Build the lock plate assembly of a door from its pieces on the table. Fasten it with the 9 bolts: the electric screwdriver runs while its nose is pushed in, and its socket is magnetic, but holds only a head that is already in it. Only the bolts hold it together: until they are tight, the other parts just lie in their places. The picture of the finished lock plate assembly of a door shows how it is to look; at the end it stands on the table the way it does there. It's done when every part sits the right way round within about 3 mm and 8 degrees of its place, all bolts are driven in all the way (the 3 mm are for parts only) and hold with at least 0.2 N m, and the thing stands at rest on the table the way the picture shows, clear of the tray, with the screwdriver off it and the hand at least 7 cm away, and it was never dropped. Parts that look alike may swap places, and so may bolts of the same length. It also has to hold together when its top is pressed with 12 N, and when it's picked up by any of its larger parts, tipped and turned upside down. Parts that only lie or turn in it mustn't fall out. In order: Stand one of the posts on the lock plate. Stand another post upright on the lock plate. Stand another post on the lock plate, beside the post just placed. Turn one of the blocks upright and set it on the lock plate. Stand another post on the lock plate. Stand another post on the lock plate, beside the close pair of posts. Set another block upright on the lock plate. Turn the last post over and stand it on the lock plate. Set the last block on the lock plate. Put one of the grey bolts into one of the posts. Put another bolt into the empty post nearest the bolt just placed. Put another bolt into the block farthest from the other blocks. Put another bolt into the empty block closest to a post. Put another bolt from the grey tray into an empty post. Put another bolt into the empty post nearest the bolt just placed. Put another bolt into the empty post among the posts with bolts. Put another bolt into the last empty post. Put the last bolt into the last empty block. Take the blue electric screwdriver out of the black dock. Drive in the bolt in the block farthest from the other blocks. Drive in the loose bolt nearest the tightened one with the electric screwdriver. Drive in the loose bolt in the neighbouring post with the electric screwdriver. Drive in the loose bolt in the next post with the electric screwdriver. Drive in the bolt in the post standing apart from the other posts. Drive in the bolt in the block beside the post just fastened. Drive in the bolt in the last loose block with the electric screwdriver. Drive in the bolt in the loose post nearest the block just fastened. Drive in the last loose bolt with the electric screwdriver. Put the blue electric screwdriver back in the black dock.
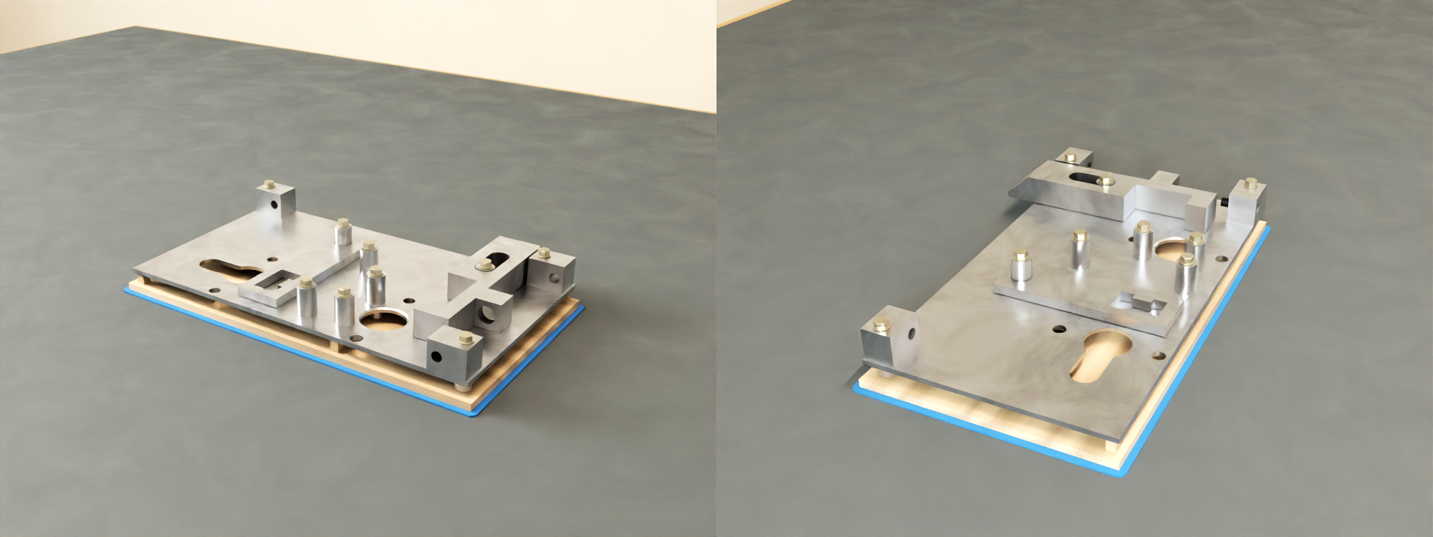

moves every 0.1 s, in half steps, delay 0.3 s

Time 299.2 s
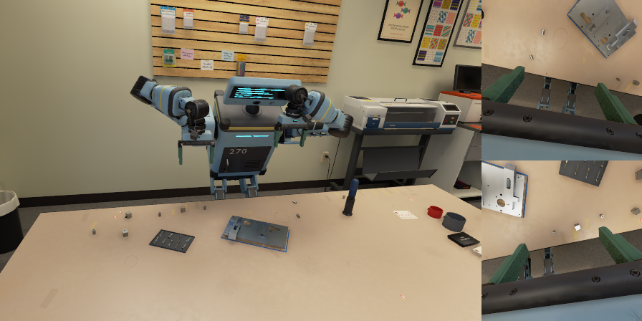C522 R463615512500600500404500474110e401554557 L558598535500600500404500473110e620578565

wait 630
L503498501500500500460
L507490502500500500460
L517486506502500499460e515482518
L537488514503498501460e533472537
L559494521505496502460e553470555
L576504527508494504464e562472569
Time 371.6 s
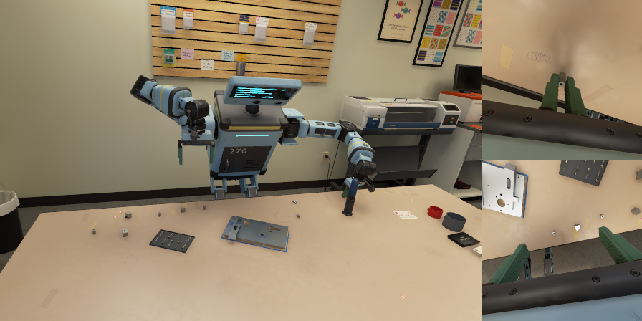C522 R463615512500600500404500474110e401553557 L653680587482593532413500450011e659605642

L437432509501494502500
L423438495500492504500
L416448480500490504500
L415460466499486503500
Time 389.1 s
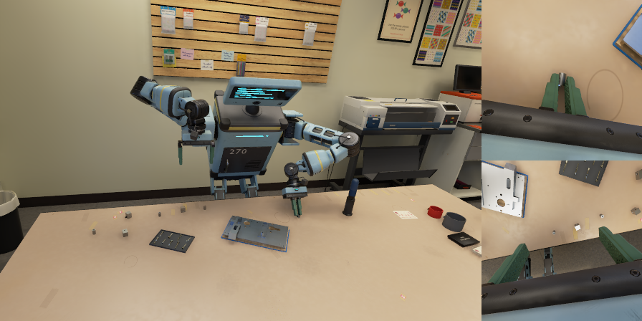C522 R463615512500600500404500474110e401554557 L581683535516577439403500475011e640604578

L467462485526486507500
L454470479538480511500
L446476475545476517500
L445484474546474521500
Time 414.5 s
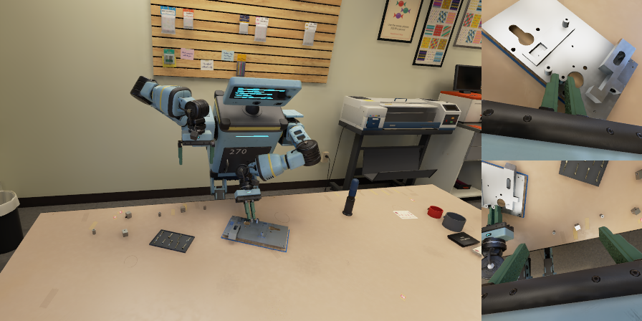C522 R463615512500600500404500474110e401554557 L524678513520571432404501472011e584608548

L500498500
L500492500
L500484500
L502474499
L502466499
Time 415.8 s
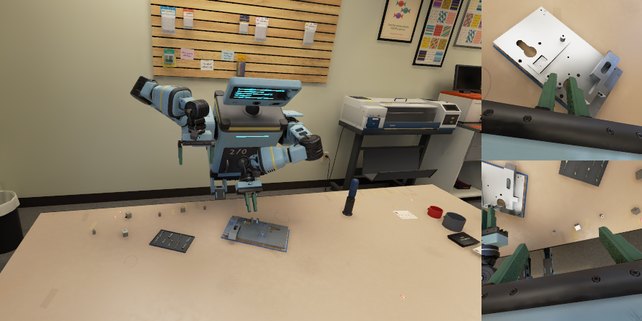C522 R463615512500600500404500474110e401554557 L524668513520571432404501472017e586601548

B500499499
B500495490
B501488474
B501480457
B501474444
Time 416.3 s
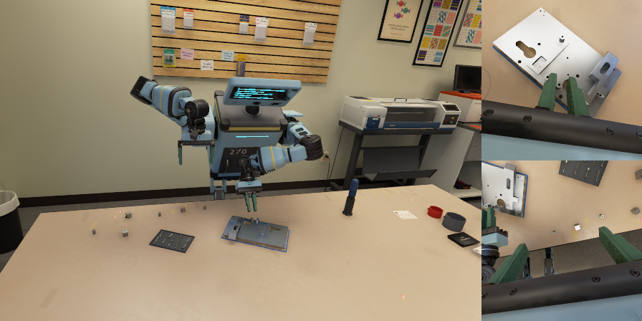C522 R462614512500600500403500474110e400554557 L524667513520571432404500473017e586601548

B500470437
B500470436
L501498502 B501474442
B501479454
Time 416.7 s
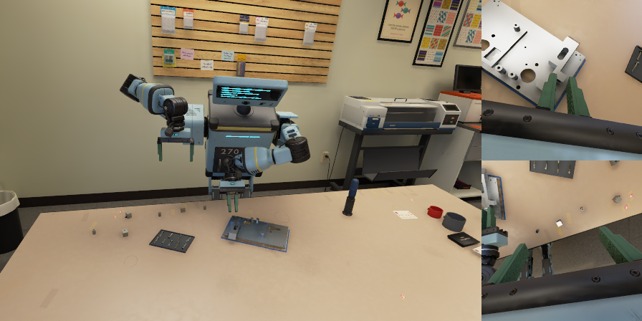C522 R437615517500600500401500487110e385554568 L499667510510571430401501486017e568601538

B500487471
B500494487
B502495488
B505490474
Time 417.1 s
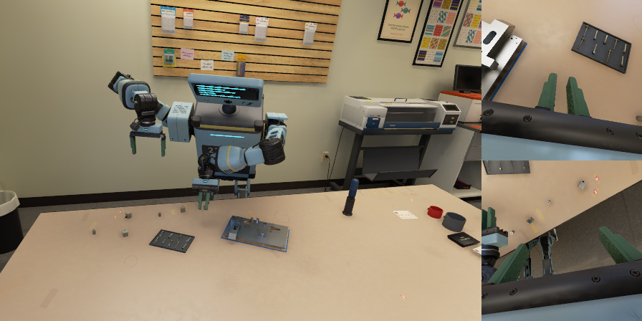C522 R409615527500600500400500503110e365554588 L469667510499571429400501502017e540601526

B507482456
B509475442
B509472436
B509473436
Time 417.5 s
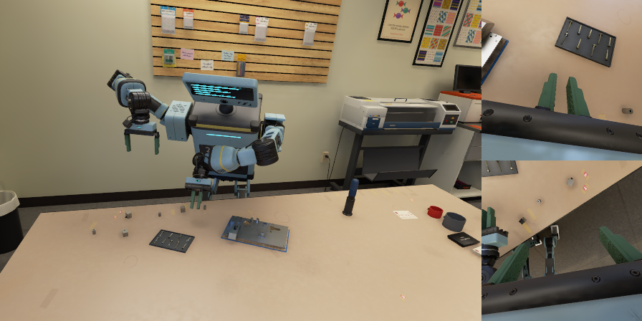C522 R401614531499600500400499510110e359554594 L459667511494571429400500508017e531601523

B508476443
B507482455
B504489472
hold
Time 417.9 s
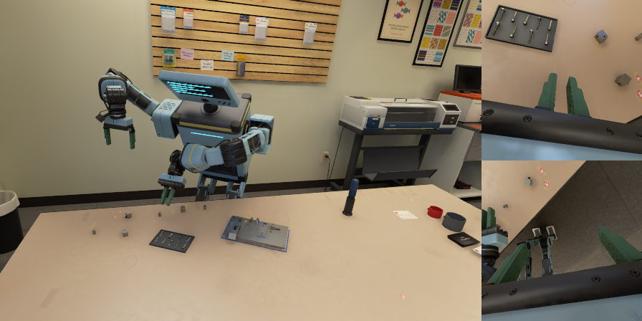C522 R371615547500600500404500528110e344554616 L425667516482571432404501527017e500601515

hold
hold
hold
hold
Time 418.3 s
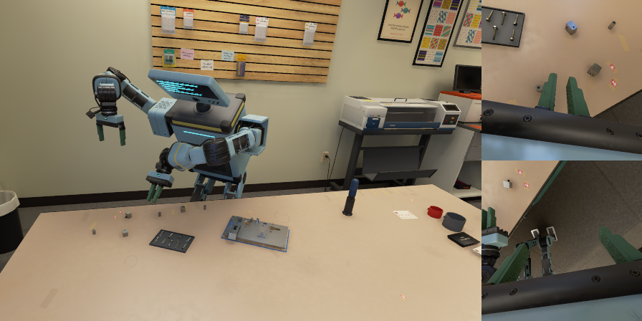C522 R362615554500600500406500535110e338554628 L413667520477571433406501533017e483601513

hold
hold
hold
hold
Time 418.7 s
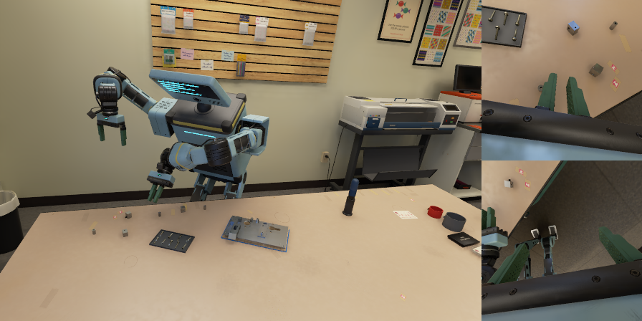C522 R362615554500600500406500534110e338554627 L414667520477571433406501533017e484601513

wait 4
L500500500500500500519
L497494499500504500500
L495490498500510500500
L490490497498522501500
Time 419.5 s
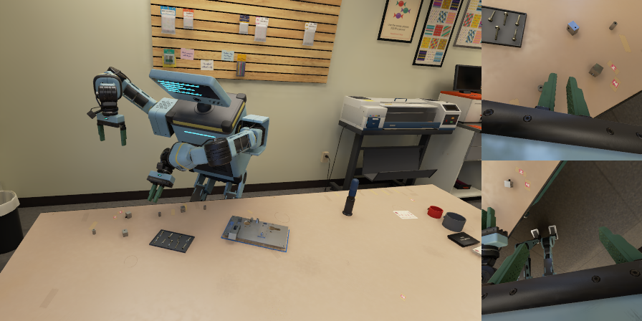C522 R362615554500600500406500534110e338554627 L414667520477571433406501533017e484601513

L485494495498532501500
L482496492498542501500e539480483
L479496491499550503500
L480498493499554503500
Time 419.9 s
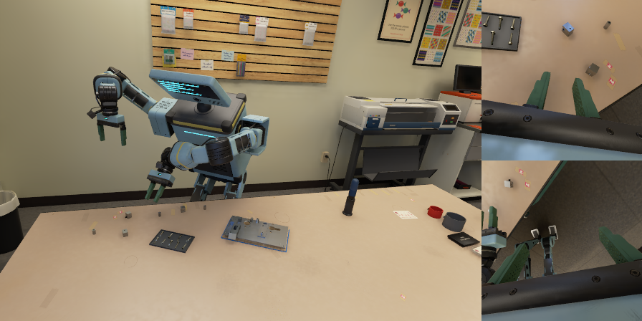C522 R362615554500600500406500534110e338554627 L412666519471570435409501541036e486600512

L483502494499556503500e555486481
L481500494499558503500
L481500494499558503500
L480502493500556504500e540482492
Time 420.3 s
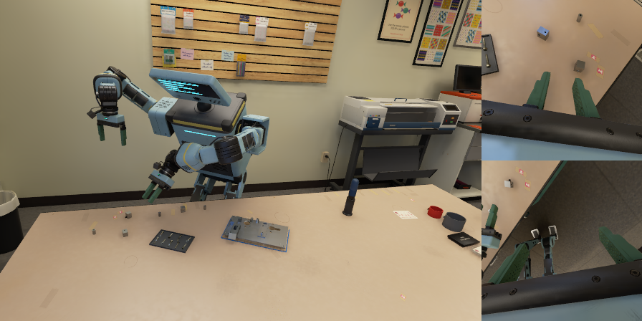C522 R362615554500600500406500535110e338554627 L408665517450569448428501570036e495597508

L480504493500556504500
L481504494501558502500
L482504492501558502500
L480506493501556504500
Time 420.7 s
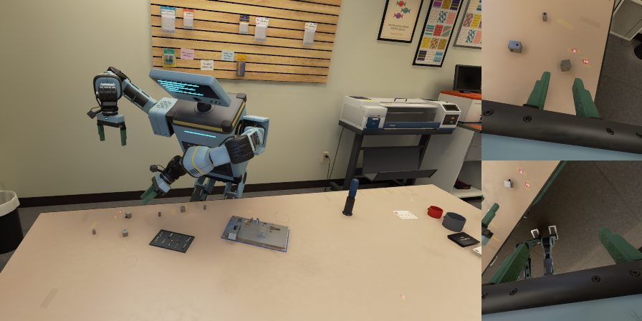C522 R362615554500600500406500534110e338554627 L404665516431567473464501593036e505593505

L480506493501556504500
L480506493501558504500e430470531
L478508493501558504500
L481514494503556503500e449542511
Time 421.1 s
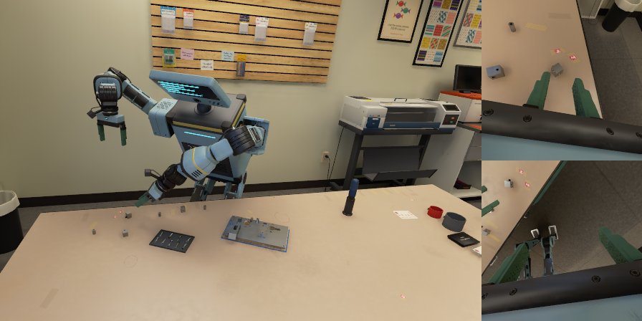C522 R362614554500600500406500534110e338555627 L400667514425566504506501600036e503584507

L482518496503552501500e458568503
Re500500500 L483520494503544501500
L483518496503534501500e465570509
L488518496501520502500
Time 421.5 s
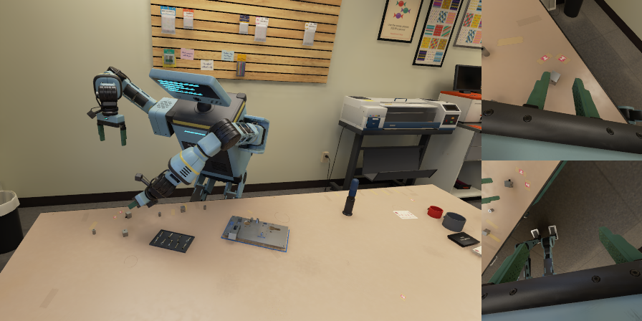C522 R362615554500600500406500535110e338554627 L395669512432564535547501588036e489584512

L495524498500508500500
L497510497
L497502499
L499500498500500500500
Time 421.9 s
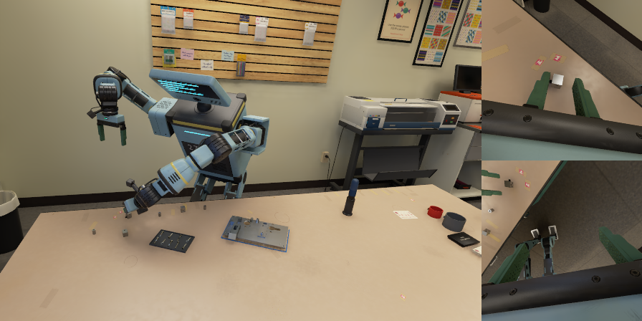C522 R362615554500600500406500534110e338554627 L392673511443563553568500574036e482599514

hold
L500500500
hold
hold
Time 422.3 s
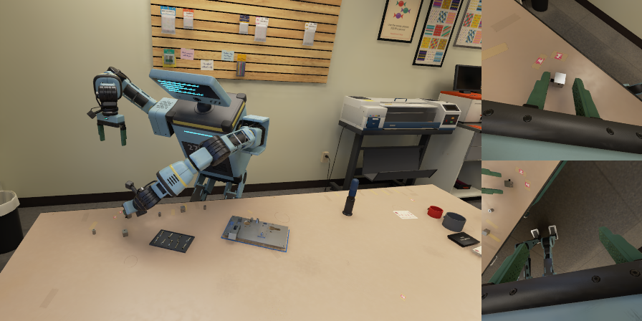C522 R362615554500600500406500534110e338554627 L392675511444563553569500573036e481600514

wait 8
L498504501500500500494e503510497
L494512500
L491518504
L490520508e497524503
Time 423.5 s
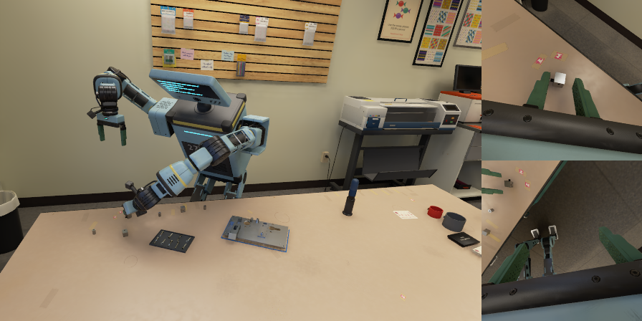C522 R362615554500600500406500534110e338554627 L392675511444563553569500573036e481600514

L494520507
L498516505
L497512503e502516499
L497508503
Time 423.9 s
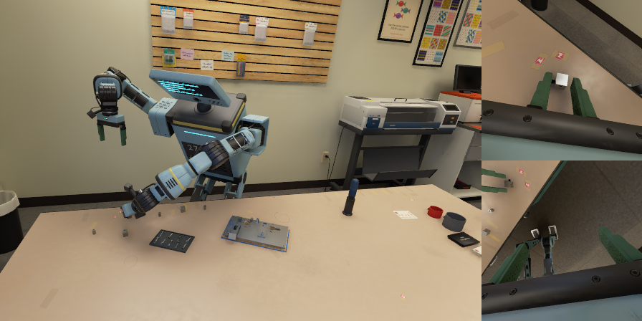C522 R362614554500600500406500534110e338554627 L390678512444563553569500573030e480605515

L498506501
Le504510499
L498502501
hold
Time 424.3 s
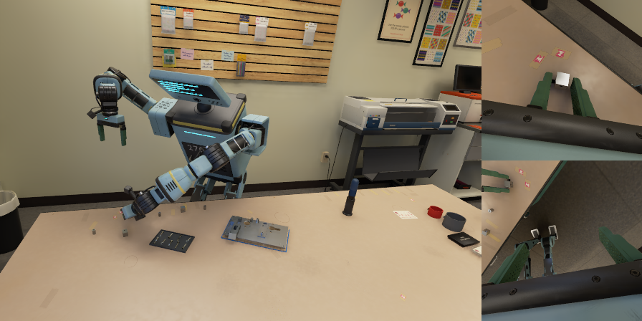C522 R362615554500600500406500534110e338554627 L390681513444563553569500573030e480608515

hold
L500500500500500500480
L500500500
hold
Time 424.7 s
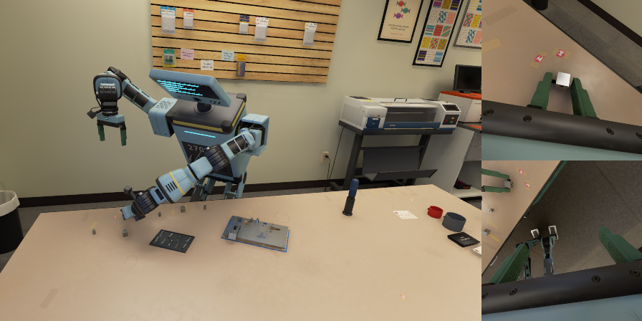C522 R362615554500600500406500534110e338554627 L389681513444563553569500573030e481610515

hold
hold
hold
hold
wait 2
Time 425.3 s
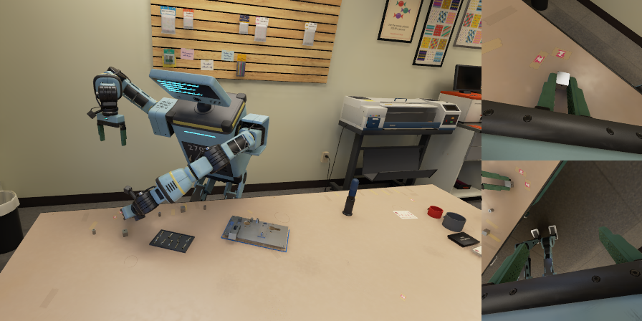C522 R362615554500600500406500534110e338554627 L389681513444563553569500573018e481610515

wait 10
L501496502
L501484502
L507472502497506499500e512484491
L520464503497516497500
L532466505496530495500e502492499
L538472505491546493500e486506509
L541484508488554492500
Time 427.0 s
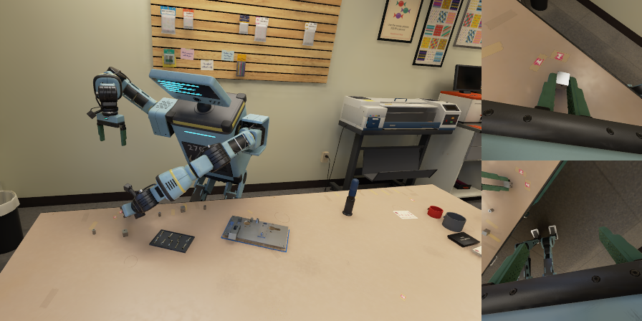C522 R362615554500600500406500535110e338554627 L390678513445564553570501572018e482607514

L540488510486556492500e464512522
L538488511485558495500
L538492509485558495500
L535492508486558497500e463504527
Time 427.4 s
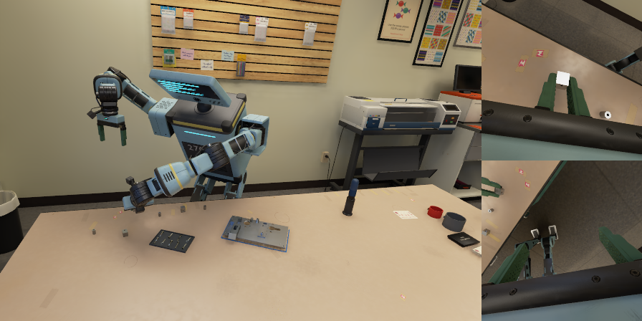C522 R362615554500600500406500535110e338554627 L398672514466570563588500548018e480607515

L535492508485558499500
L538494509485558499500e490486508
L538490509484558502500
L538492509484558504500
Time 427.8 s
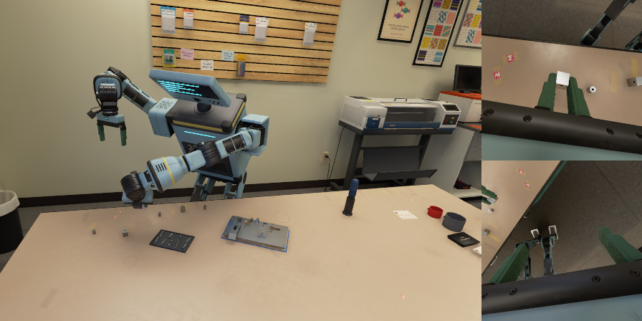C522 R362615554500600500406500535110e338555627 L406670516495578563600500507018e472608520

L537492507485556506500
L537494507488556507500
L536494506488556509500e523466487
Re500494500 L534494506488556509500
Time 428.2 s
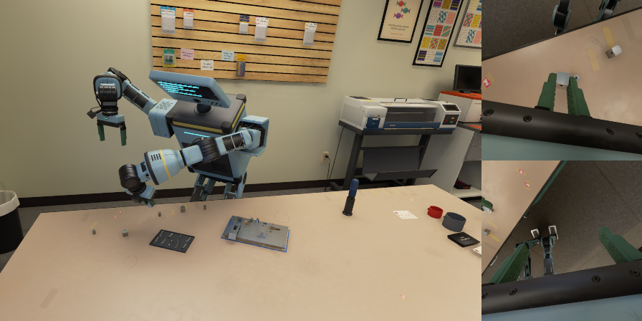C522 R362614554500600500406500534110e338555627 L414668518519585550593500464018e472602520

L534496506489556511500
L538500509492556512500e531458486
Re501498502 L536490504492556514500
L538496505494556513500
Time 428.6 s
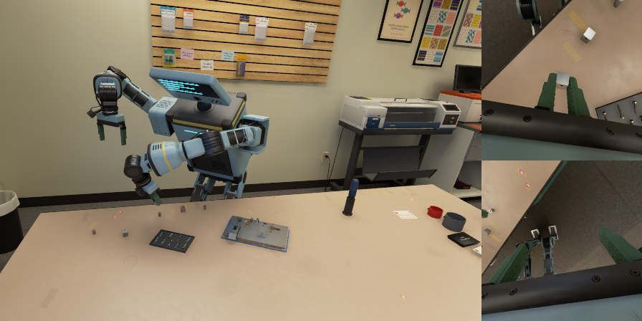C522 R362614554500600500406500534110e338553627 L421666519531590530570500429018e477594518

L539498507497556514500
L536492504496556517500
L536496506497556516500e546470487
L534496506501556515500
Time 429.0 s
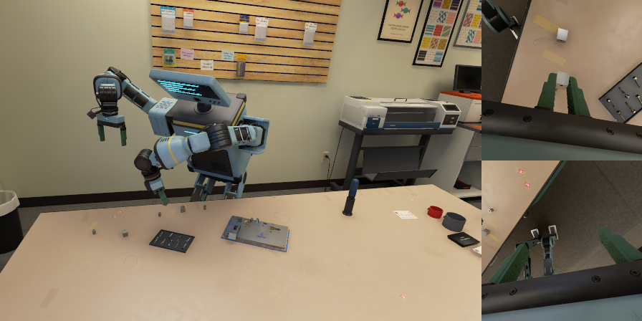C522 R362615554500600500406500535110e338554627 L429667521531594511535500406018e484586514

L534496506503556514500
L536498506503556514500
L538496505506556515500
L539496507508556514500
